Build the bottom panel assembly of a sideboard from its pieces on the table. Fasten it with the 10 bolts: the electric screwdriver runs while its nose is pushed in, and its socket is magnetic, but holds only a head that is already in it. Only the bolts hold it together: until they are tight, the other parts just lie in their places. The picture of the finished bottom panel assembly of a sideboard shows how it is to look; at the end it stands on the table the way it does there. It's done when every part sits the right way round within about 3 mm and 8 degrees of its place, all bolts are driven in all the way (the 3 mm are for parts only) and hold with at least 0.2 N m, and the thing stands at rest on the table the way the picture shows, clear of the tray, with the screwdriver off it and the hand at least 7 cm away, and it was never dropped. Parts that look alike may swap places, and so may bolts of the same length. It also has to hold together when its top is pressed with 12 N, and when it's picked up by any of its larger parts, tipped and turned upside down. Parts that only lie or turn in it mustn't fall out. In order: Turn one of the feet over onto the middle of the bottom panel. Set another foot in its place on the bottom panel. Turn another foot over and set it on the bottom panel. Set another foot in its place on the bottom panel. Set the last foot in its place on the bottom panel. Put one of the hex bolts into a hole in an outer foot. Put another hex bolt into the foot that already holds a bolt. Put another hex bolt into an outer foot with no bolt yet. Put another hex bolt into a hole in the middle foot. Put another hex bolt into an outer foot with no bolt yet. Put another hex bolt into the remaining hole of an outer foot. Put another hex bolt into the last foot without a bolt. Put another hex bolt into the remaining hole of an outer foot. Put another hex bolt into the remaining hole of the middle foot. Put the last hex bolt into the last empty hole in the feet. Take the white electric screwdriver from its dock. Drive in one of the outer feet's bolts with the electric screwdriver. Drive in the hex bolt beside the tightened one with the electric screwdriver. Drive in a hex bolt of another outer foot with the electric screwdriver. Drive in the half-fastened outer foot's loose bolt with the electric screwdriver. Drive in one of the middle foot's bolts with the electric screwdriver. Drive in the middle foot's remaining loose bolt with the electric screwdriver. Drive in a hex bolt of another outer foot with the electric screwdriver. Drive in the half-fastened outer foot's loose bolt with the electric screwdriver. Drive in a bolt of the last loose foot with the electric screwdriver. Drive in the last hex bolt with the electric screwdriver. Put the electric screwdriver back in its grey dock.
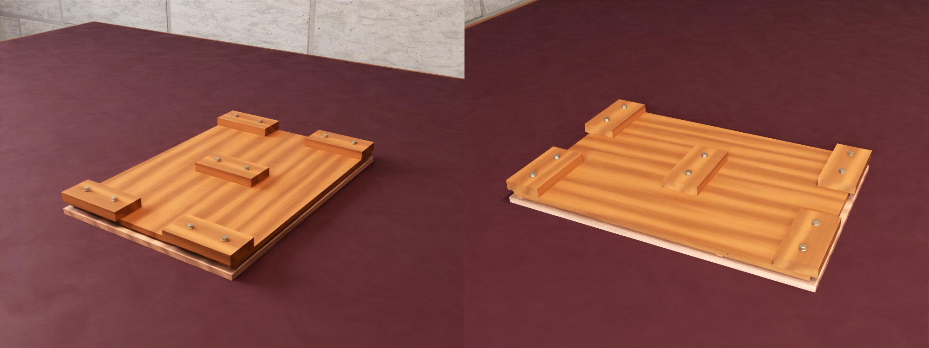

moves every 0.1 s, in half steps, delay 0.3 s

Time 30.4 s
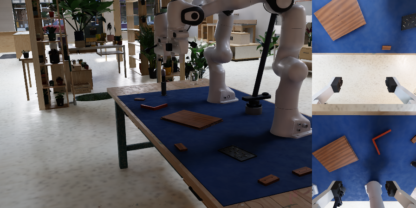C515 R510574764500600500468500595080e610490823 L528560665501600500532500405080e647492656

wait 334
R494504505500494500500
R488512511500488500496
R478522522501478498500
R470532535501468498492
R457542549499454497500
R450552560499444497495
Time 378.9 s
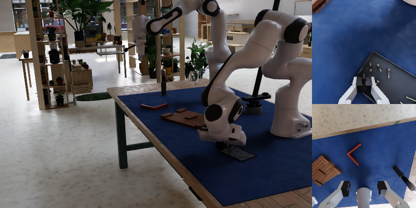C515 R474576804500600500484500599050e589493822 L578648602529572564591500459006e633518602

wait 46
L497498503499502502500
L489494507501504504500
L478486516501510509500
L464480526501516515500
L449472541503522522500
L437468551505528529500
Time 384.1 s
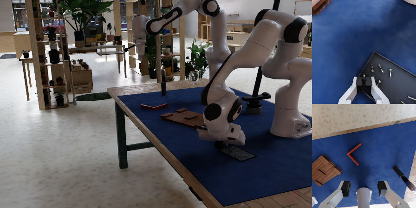C515 R474576804500600500484500599050e589493822 L576647603529572563590502457006e633518602

L430466562504532533500
L429466570504534533500e493492515
L432470575506534533500
L433474577507534536500
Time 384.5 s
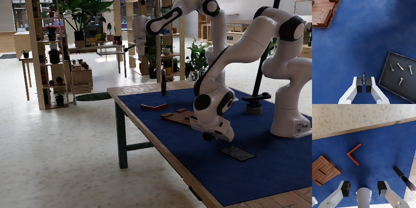C515 R474576804500600500484500599050e589493822 L565641612527575560579519442006e631516605

L435480584507536536500
L439486587506536535500
L442492589506538535500
L444494591506538535500
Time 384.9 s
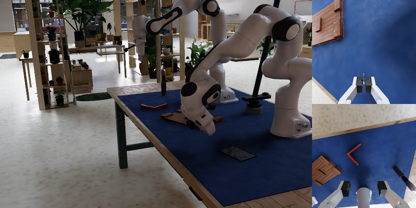C515 R474576804500600500484500599050e589493822 L551635628522579557554538425006e629515609

L447496594507538536500e473520500
L454496599507540536500
L462494599507542538500
L470492600506542540500
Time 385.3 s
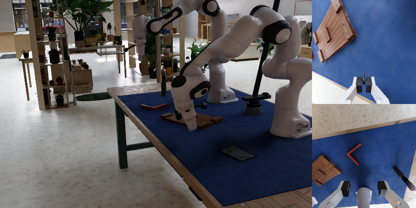C515 R474576804500600500484500599050e589493822 L538633646518582554520551416006e624517611

L480494596506544540500
L490494598506544540500e482518498
L496494597506546540500
L495492595506546540500
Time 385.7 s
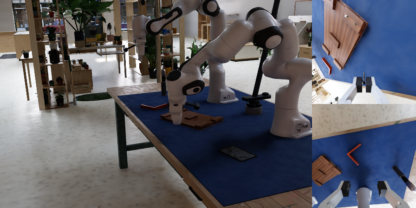C515 R474576804500600500484500599050e589493822 L531631667512584553478555419006e619520612

L487494593506546540500
L477498593506546540500
L466506592506544540500
L460512594507544538500
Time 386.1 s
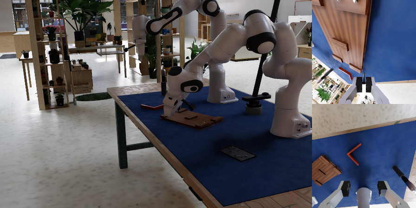C515 R474576804500600500484500599050e589493822 L529630687506584554438545436006e614524613

L456520591505542537500
L455526589505540537500
L457528581504534533500
L464526566504528527500
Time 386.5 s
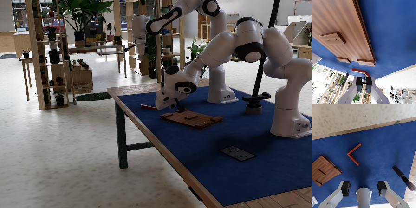C515 R474576804500600500484500599050e589493822 L522631707501583556410525464006e605532617

L474520548504520520500
L481514532501514515500
L490508518
L496502507501502503500
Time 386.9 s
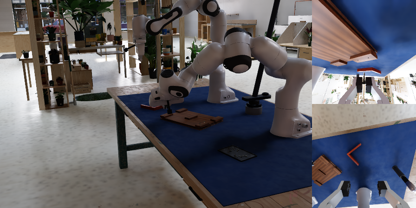C515 R474576804500600500484500599050e589493822 L513637722497580559401505488006e595544625

hold
L499502497500500500500
hold
hold
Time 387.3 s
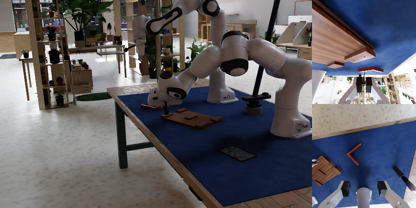C515 R474576804500600500484500599050e589493822 L512638726496580560400500493006e592548627

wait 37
L500506500
L501516498
L501526498
L499530497
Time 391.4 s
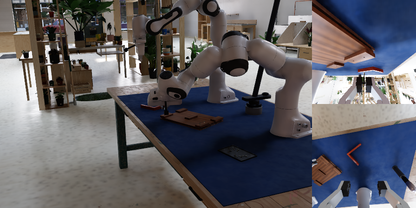C515 R474576804500600500484500599050e589493822 L511638726496580560400500493006e592548627

L500528500
L500522500
L500516500
L500510500
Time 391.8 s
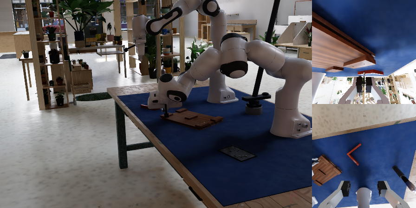C515 R474576804500600500484500599050e589493822 L511643725496580560400500493006e591551628

L500506500
L500504500
hold
hold
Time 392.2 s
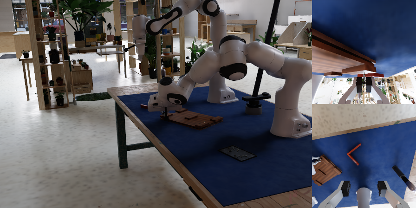C515 R474576804500600500484500599050e589493822 L511646725496580560400500493006e590553628

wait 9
L500502500
L500500500
L501500503
L499500502
hold
hold
L499500497
L501500498
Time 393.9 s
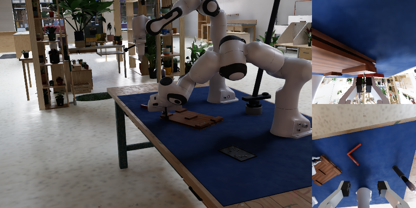C515 R474576804500600500484500599050e589493822 L511646726496580560400500493006e590553628

hold
hold
L502500501
L501500503
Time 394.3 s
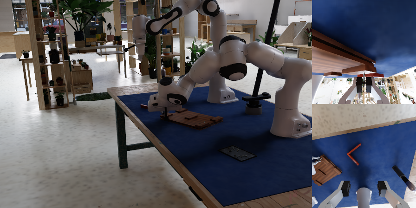C515 R474576804500600500484500599050e589493822 L511646726496580560400500493006e590553628

hold
L499502502
L499502497
hold
L501502498
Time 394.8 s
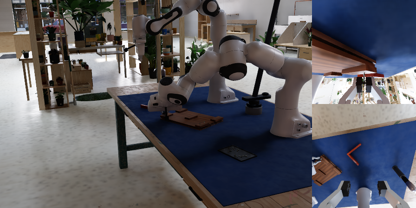C515 R474576804500600500484500599050e589493822 L511646726496580560400500493006e590553628

L500502500
hold
hold
hold
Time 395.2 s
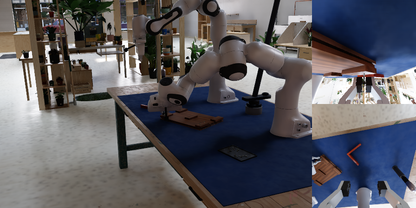C515 R474576804500600500484500599050e589493822 L511647726496580560400500493006e590553628

hold
hold
hold
hold
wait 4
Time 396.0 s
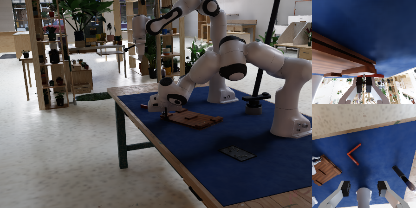C515 R474576804500600500484500599050e589493822 L511647726496580560400500493006e590553628

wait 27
L500500500500500500514
L500500500500500500506
hold
hold
hold
hold
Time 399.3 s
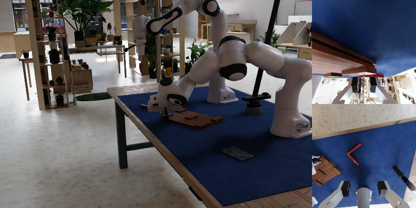C515 R474576804500600500484500599050e589493822 L511647726496580560400500493016e590553628

L501496498
L504490495501498498500
L509482486499494496496
L515474471497488489500
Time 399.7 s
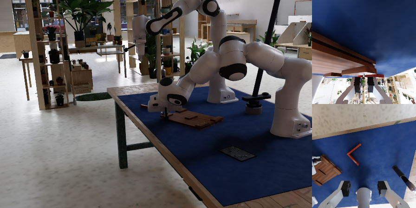C515 R474576804500600500484500599050e589493822 L511647726496580560400500493012e590553628

L522466457497480482495
L532462439498472474500
L543462425497464470500
L548468415494460465500
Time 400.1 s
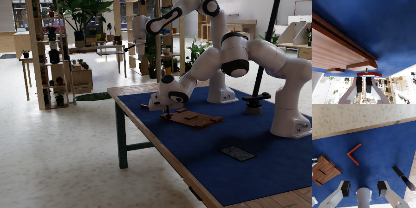C515 R474576804500600500484500599050e589493822 L514643721496581559401506486004e592549626

L550474409496458461504
L545484405496456459500
L537490405494454458505
L527498408494454458500e541468477
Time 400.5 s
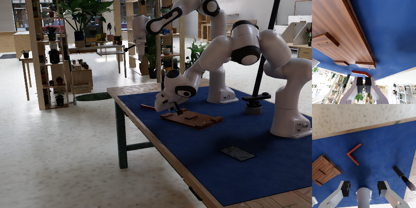C515 R474576804500600500484500599050e589493822 L523635706499583556412526460004e601536619

L516500404494454458500
L510502402495452456500
L508500402494454458503
L515502400494454460500
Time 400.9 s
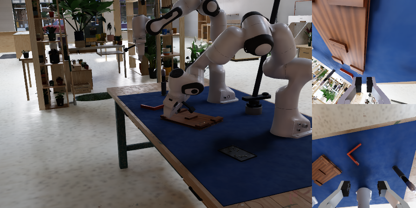C515 R474576804500600500484500599050e589493822 L530634686505584554442546433008e612526613

L524502398494456460500
L536502400494456460500
L544502401493458462500
L552502403495460463500
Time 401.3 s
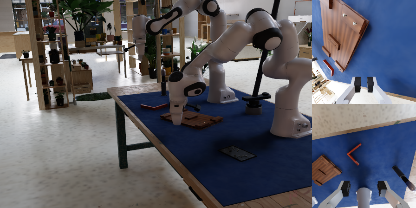C515 R474576804500600500484500599050e589493822 L533634665511584554484555418011e618521611

L554504404495460463500
L558506405494460465500e530486493
L562506411493462464500
L568510412494464465500
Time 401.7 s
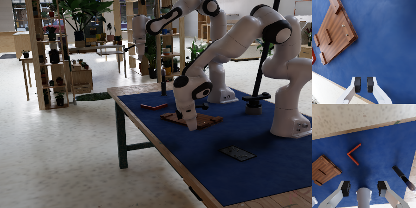C515 R474576804500600500484500599050e589493822 L543634645517582555525551418011e625516611

L568514417494464465500
L572520420494464465500
L572526424494466465500
L575530429494468465500
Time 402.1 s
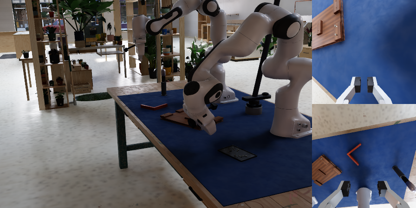C515 R474576804500600500484500599050e589493822 L556636626521579558559537428011e631513610

L573534435494468467500e512514476
L563530449495472471500
L553526460497478476500
L536518474497486482500
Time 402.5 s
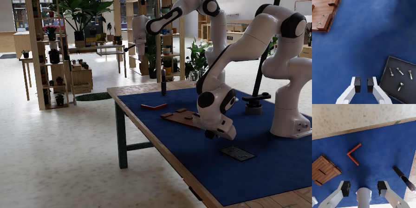C515 R474576804500600500484500599050e589493822 L571641611526575561582516446011e634513607

L524512483497492489500
L511506493
L505502497
L500500500500500500500
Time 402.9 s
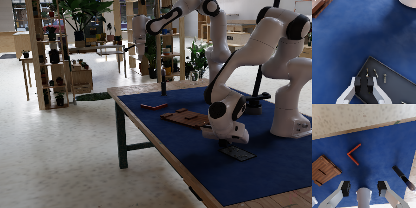C515 R474576804500600500484500599050e589493822 L581646603528572564591501459011e635515604

hold
hold
hold
hold
hold
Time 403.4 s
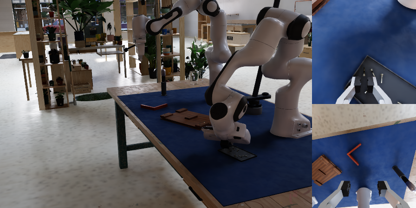C515 R474576804500600500484500599050e589493822 L582646602528572563592500460011e635516603

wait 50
L501502503
L503508505500498500500
L505516510500496500500
L506524513500496500500
L505524512500496500500
L504518508
L501512503
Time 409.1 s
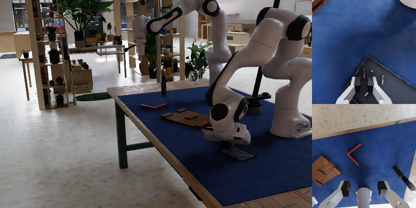C515 R474576804500600500484500599050e589493822 L583648603527572564592500461011e635516603

hold
L500504500
hold
L500504500
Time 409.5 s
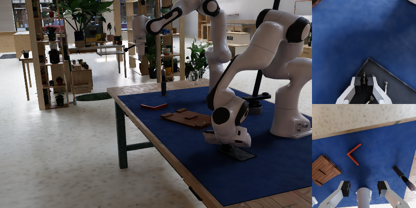C515 R474576804500600500484500599050e589493822 L584652605526572564593500463011e634518602

L500504500
hold
hold
L500504500500500500489
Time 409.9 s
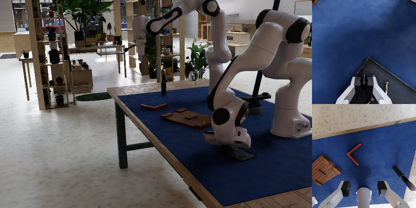C515 R474576804500600500484500599050e589493822 L584653605526572564593500463011e634518601

hold
hold
hold
L502502501
L502498501
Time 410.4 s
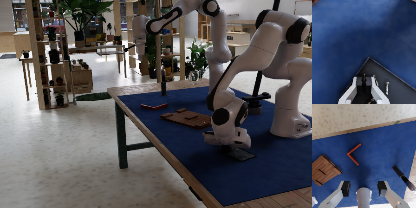C515 R474576804500600500484500599050e589493822 L583653605526572564593500462006e634519601

L502490501
L500478500
L500474500
L500478500
L500486500
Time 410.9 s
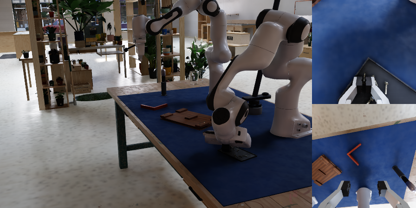C515 R474576804500600500484500599050e589493822 L584652605526572564593500463006e634518602

hold
hold
L500500500
hold
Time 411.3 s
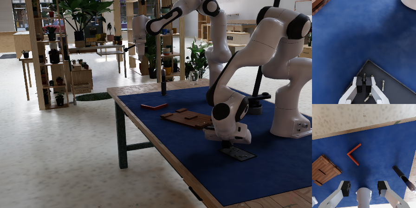C515 R474576804500600500484500599050e589493822 L584648605526572564593500463006e635515604

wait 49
L499498502
L494494506501504504500
L488488513503510509500
L477480526505518516500
L466474540507526523500
L455466555507534532500e505484518
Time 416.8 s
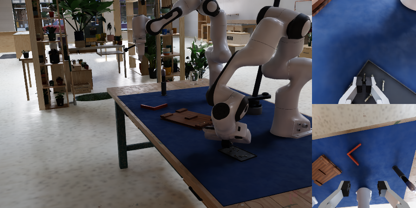C515 R474576804500600500484500599050e589493822 L583647606526572564592501462006e636515604

L448462565509540537500
L445462575510544541500
L447466582512546542500
L449474587512546542500
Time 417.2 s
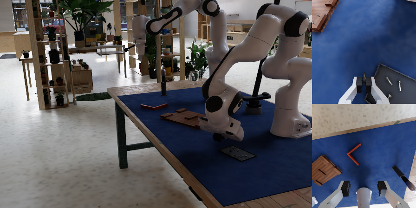C515 R474576804500600500484500599050e589493822 L577642614526574563582518446006e636512607

L452482592512546542500
L457488595514548542500e490506499
L463492597513548540500
L467494597513546540500
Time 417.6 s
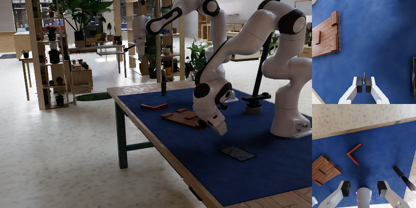C515 R474576804500600500484500599050e589493822 L565635630524576560550543425006e635509612

L470494600512548542500
L477494600512548542500
L482494601513548540500e481520488
L486492598513548540500
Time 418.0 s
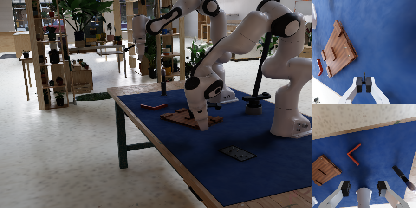C515 R474576804500600500484500599050e589493822 L557633650522578558506559419006e632511612

L488492597513548540500
L494494597513548540500
L499496594513548540500
L502498593511548539500
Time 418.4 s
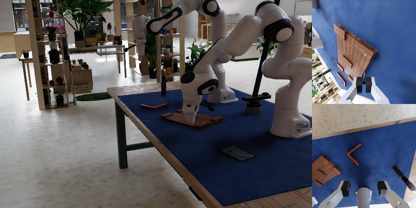C515 R474576804500600500484500599050e589493822 L553631671520579558461560431006e628514611

L501500589511548539500
L504506585511550537500
L506514582511550537500
L509524578511548537500
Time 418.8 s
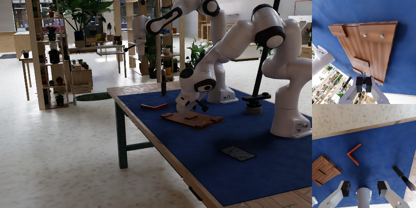C515 R474576804500600500484500599050e589493822 L552630691517580557423548457006e621519611

L509528570512544535500
L508528559509538530500
L504524545507530525500
L503518530505520516500
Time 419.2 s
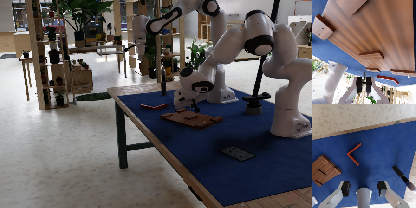C515 R474576804500600500484500599050e589493822 L553633708516580557403525493006e612526612

L503510518503512509500
L501504509
hold
hold
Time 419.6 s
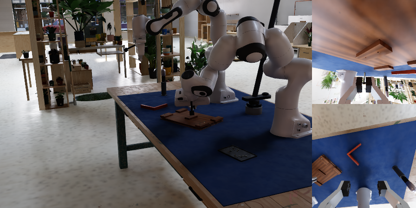C515 R474576804500600500484500599050e589493822 L554638718515580558402507517006e606532615

hold
hold
hold
hold
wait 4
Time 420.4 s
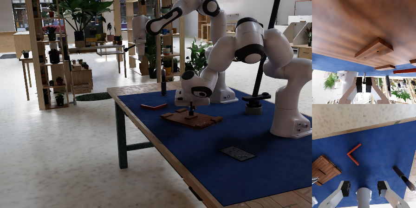C515 R474576804500600500484500599050e589493822 L554638720515580558402505519006e605533616

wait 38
L500504500
L500512500
L502522501
L502528501
L500528500
L498526499
L500520500
